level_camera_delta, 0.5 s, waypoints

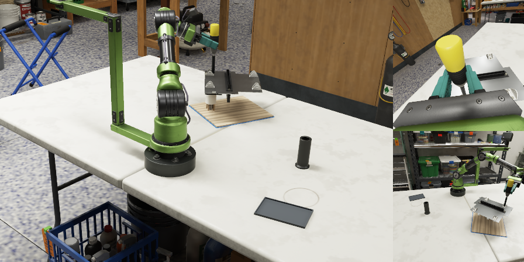R 88 598 2081, 92 40 -1, -1 0 -100, 35. Camera 1618, 1 43 90, 100 -3 0

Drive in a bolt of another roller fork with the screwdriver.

R499508500500500500490
